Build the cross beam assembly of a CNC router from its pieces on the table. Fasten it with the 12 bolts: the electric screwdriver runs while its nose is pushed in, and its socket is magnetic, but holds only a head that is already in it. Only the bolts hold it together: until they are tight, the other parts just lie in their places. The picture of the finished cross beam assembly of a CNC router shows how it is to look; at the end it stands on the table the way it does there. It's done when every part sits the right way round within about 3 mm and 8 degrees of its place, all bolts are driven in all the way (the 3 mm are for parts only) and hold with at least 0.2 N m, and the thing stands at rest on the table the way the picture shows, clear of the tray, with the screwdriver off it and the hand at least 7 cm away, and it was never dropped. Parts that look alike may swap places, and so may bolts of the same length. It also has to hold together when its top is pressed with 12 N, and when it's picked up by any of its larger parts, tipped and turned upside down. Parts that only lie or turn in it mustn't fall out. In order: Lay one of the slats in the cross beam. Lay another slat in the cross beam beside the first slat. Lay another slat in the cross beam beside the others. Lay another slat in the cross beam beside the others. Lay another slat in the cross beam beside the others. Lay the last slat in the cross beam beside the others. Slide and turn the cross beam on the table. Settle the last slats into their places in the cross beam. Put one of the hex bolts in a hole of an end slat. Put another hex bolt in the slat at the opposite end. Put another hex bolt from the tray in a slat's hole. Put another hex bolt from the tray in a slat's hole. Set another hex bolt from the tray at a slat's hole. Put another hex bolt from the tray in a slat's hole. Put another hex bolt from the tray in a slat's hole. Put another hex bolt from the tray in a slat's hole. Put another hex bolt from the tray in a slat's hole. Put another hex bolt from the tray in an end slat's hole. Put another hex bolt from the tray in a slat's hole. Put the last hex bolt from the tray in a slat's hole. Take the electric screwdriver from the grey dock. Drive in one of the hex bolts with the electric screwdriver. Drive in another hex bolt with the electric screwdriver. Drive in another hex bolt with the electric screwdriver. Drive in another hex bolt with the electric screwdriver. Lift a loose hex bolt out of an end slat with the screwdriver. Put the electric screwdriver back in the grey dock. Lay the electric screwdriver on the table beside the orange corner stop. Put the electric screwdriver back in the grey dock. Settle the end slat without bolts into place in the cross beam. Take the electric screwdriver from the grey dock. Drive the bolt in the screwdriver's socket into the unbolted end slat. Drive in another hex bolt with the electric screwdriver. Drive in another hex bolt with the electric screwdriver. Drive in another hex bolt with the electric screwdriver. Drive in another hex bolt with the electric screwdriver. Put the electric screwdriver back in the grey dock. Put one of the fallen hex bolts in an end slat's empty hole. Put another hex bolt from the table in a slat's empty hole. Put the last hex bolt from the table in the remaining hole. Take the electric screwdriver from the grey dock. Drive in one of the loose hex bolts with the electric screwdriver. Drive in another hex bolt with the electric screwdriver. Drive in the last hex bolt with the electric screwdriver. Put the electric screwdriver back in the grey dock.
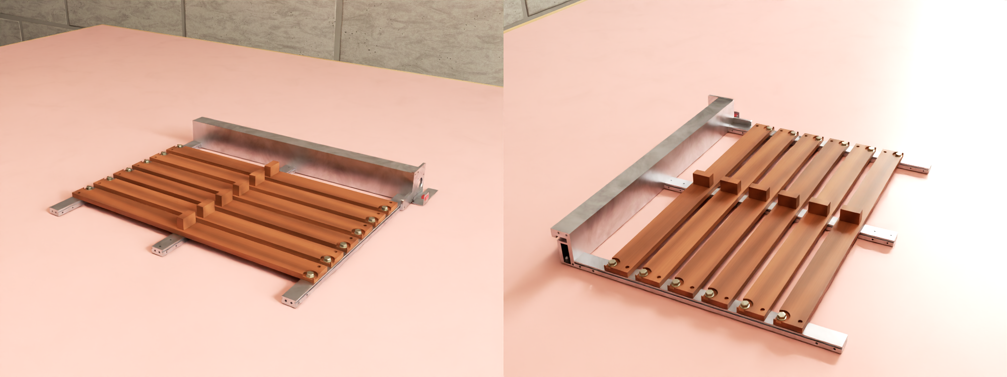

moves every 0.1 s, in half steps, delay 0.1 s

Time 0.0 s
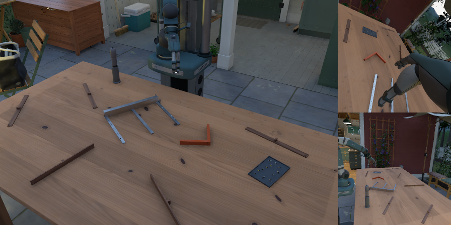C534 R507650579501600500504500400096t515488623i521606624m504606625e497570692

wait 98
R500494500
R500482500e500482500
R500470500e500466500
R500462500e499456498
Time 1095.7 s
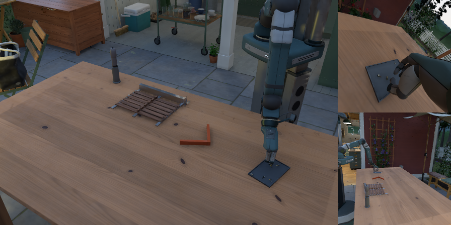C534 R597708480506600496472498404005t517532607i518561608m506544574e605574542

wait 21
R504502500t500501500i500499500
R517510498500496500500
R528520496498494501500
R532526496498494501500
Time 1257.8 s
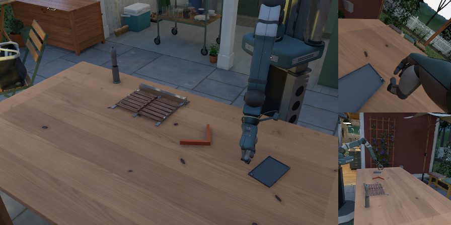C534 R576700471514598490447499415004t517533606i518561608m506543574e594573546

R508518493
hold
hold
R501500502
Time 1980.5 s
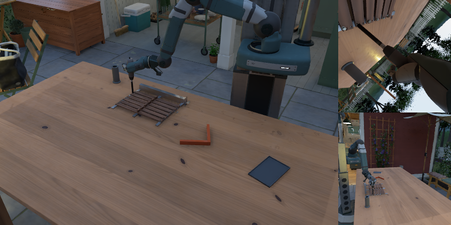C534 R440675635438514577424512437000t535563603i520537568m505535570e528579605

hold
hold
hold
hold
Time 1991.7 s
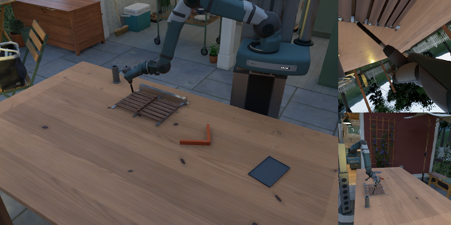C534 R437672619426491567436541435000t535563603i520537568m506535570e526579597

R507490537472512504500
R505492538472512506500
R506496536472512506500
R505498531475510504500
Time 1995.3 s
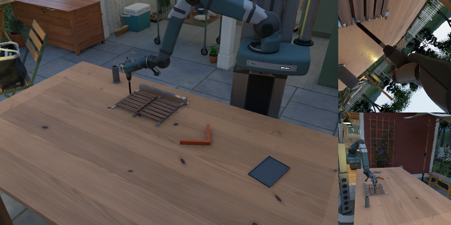C534 R437672630435512575426511434000t535563603i520537568m505535570e527578602

R497506495
R501504497
R502502499
hold
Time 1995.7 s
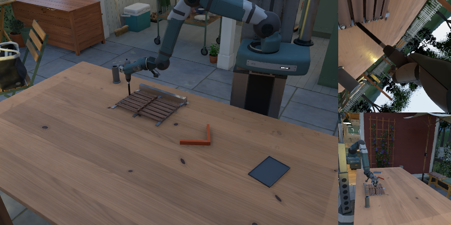C534 R437674629435512575426510434000t535563603i520537568m505535570e527579602

R500502500i501509491
hold
hold
hold
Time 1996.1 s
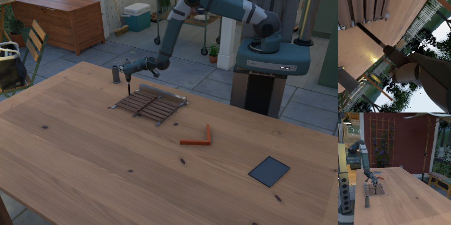C534 R437674629435512575426510434000t535563603i520537568m505535570e526580602

Ri500509491
hold
hold
hold
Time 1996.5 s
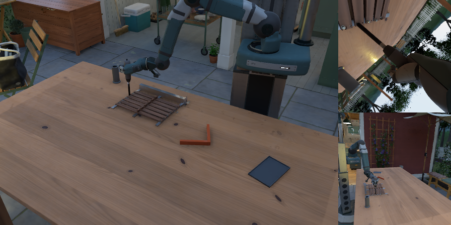C534 R437674629435512575426510434000t535563603i520537568m505535570e526580602

hold
R504498503500500500500
R503498505
R499498507
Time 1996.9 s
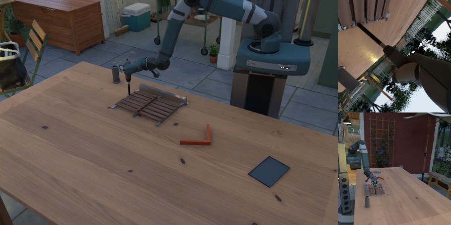C534 R437674629435512575426511434000t535563603i520537568m505535570e527580602

R496498505
R493498499
R492496493
R497496490
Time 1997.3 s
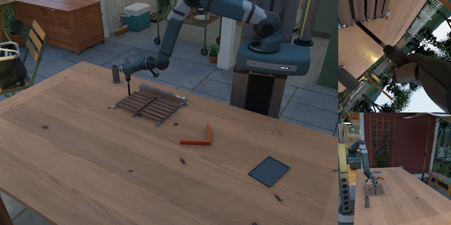C534 R436674630435512575426510434000t535563603i520537568m505535570e526580602

R501496490500498500500
R506498494
R506498499
R506500506
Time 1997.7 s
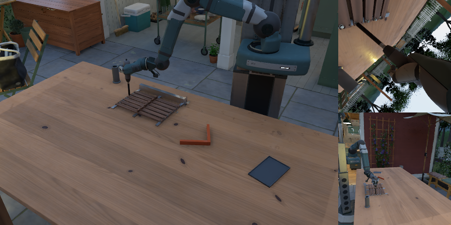C534 R436674628434511575426511433000t535563603i520537568m505535570e526580601

R501500506497502499500
R496500502
R495498498
R499498498
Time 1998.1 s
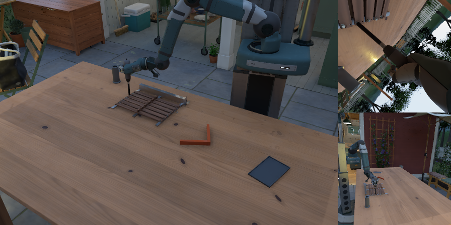C534 R436674629435512575426510434000t535563603i520537568m505535570e526580602

R502498499500500500500m501508485
hold
R502500499
hold
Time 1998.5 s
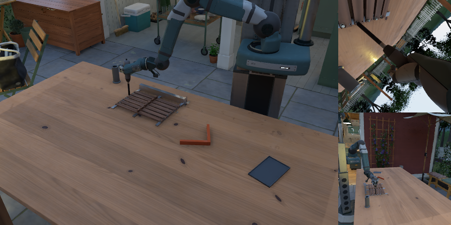C534 R436674629435511575426510434000t535563603i520537568m506535570e526580602

hold
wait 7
R501496497i500509490
R500496496
R499496494
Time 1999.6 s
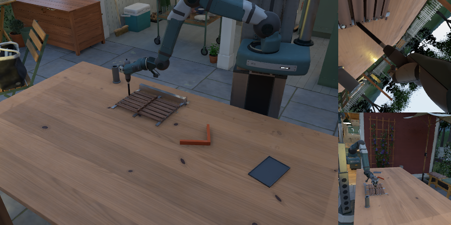C534 R436674629435512575426510434000t535563603i520537568m506535570e526580602

R502498495m500508486
R507500501
R506500506
R499498507
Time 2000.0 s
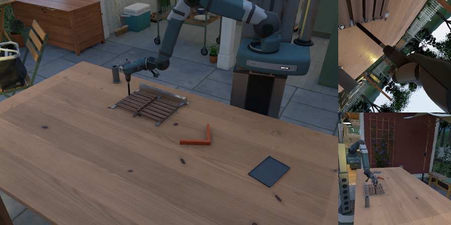C534 R437674629435511575426510434000t535563603i520537568m505535570e527580602

R496498502
R496498493
R500498491499498498500
R501500497
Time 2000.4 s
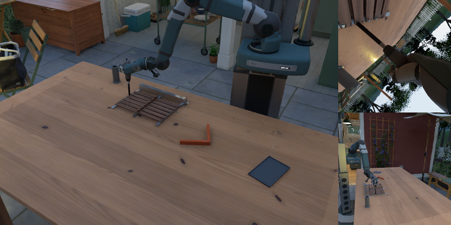C534 R436674629435511575426510434000t535563603i520537568m505535570e526580602

R501500502
R501500502
R501500502
hold
hold
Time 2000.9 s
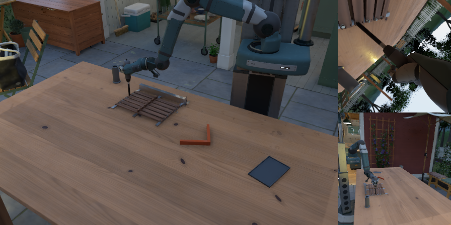C534 R436674629435512575426511434000t535563603i520537568m505535570e526580602

Rm501508486
Ri501509491
hold
hold
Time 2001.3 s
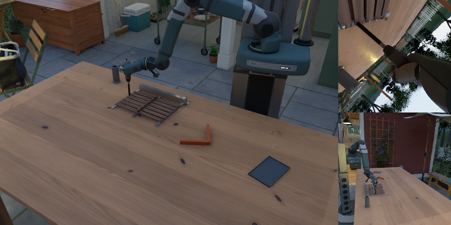C534 R436674629435512575426511434000t535563603i520537568m506535570e526580602

hold
Ri500509491
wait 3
R500500500m500508486
R496498500
R492498502
R494498501
hold
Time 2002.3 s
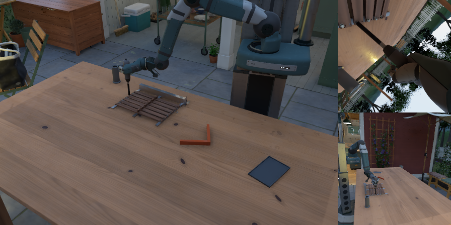C534 R435674629435512575426511434000t535563603i520537568m505535570e526580602

R508498498498500501500
R512500498
R503498496
R494498497
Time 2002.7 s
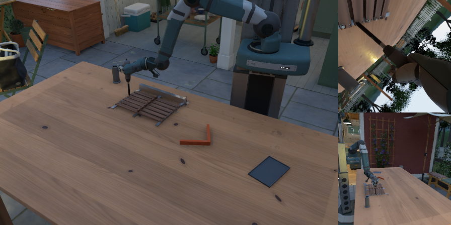C534 R436674629435512575426510434000t535563603i520537568m505535570e526580602

R497500504
R505500509
R505500502
R501500493
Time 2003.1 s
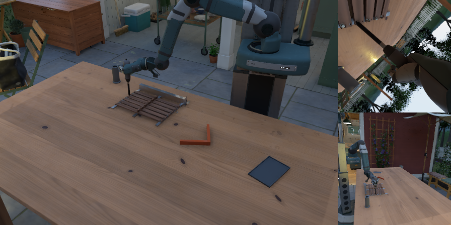C534 R436674629435512575426510434000t535563603i520537568m505535570e526580602

R496500497
R497500506
R499500503
R501500497
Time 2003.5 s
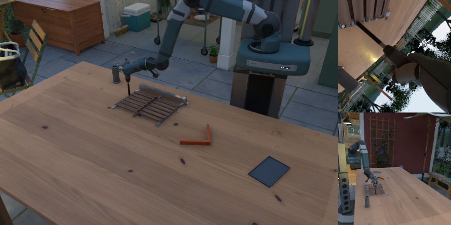C534 R436674629435512575426510434000t535563603i520537568m505535570e526580602

hold
Rm501508486
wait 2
R502500499500500500500
hold
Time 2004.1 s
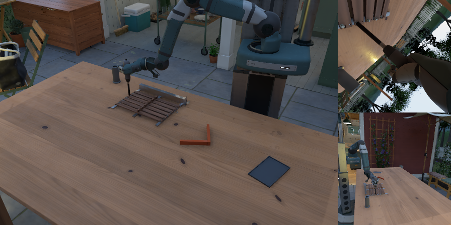C534 R436674629435512575426510434000t535563603i520537568m506535570e526580602

R500500500
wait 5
R500502500
R500504500
hold
R500504500
R500506500
hold
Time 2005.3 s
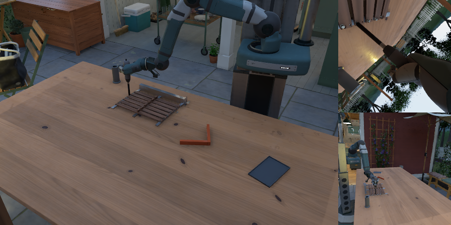C534 R436674629435512575426510434000t535563603i520537568m506535570e526580602

hold
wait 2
R503506501
Rm500508486
hold
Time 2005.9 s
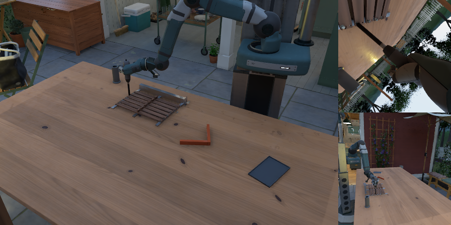C534 R436675629435512575426510434000t535563603i520537568m506535570e526580602

hold
hold
R501506502
hold
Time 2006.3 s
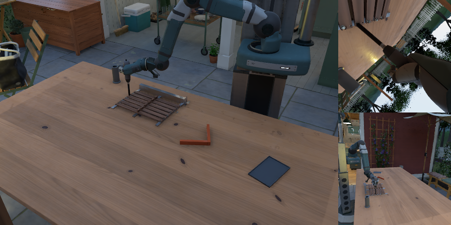C534 R436675629435512575426510434000t535563603i520537568m505535570e526581602

Rm501508486
R500506500
hold
R503508501
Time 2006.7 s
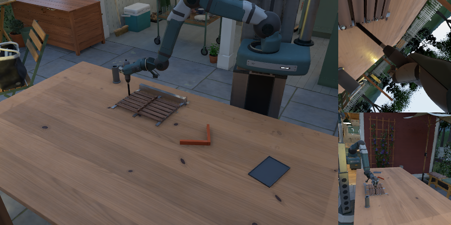C534 R436675629435512575426510434000t535563603i520537568m505535570e526581602

hold
hold
hold
hold
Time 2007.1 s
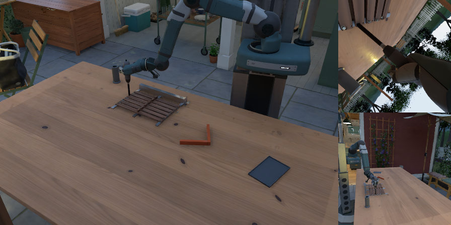C534 R436675629435512575426510434000t535563603i520537568m505535570e526581602

R501508502
hold
hold
hold
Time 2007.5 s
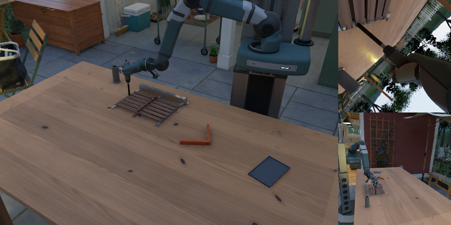C534 R436675629435512575426510434000t535563603i520537568m505535570e526581602

Ri501509491
R503508501
hold
hold
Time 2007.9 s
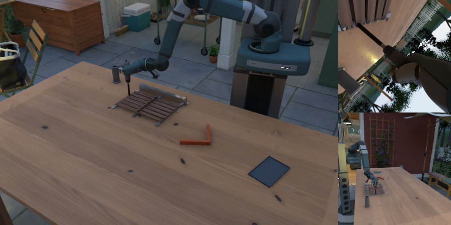C534 R436675629435512575426510434000t535563603i520537568m505535570e526581602

hold
hold
hold
R501508502
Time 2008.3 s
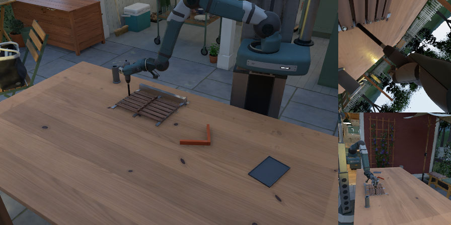C534 R436675629435512575426510434000t535563603i520537568m505535570e526581602

hold
hold
hold
hold
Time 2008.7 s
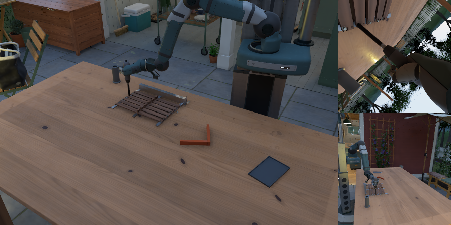C534 R436676629435512575426510434000t535563603i520537568m505535570e526581602

hold
hold
Rm501508487
hold
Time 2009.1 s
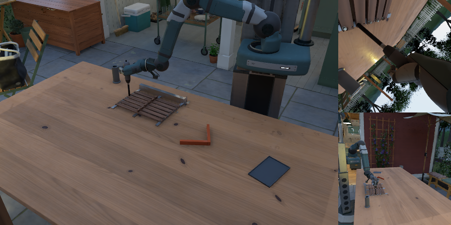C534 R436676629435512575426510434000t535563603i520537568m505535570e526582602

hold
hold
R503508501m501507485
hold
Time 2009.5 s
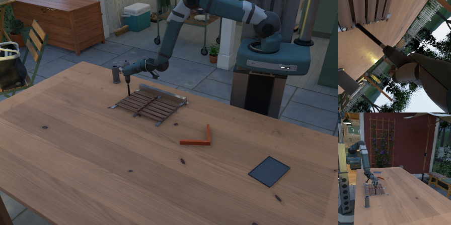C534 R436676628434512575426511433000t535563603i520537568m505536570e526582601

hold
R502508504
hold
hold
R503508501
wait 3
R502510504
hold
R503508501m501507485
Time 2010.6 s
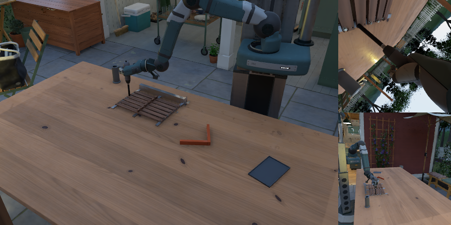C534 R436676629435512575426511434000t535563603i520537568m506536570e526582602

hold
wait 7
R501506502
R501504502
R498500488511496499500
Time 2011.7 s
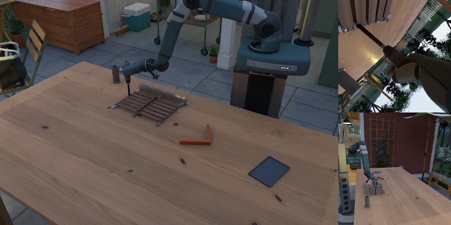C534 R436676629435512575426511434000t535563603i520537568m506535570e526582602

R494498467523490497500
R492500456529488496500
R496504454532486496500
R498506454532486496500
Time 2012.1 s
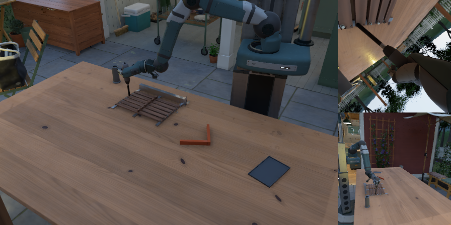C534 R434675623430504572431522432000t535563603i520537568m506535570e525581599

R499506453530486497500
R499508455529488498500
R498508462524490498500i500509491
R498504476515494499500
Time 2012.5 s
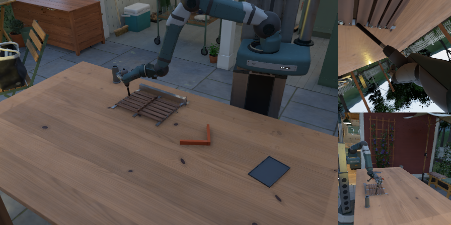C534 R433674612423488563439541433000t535563603i520537568m506535570e524583593

R500500491
R502492504496502500500
R501482511489504501500
R500482509
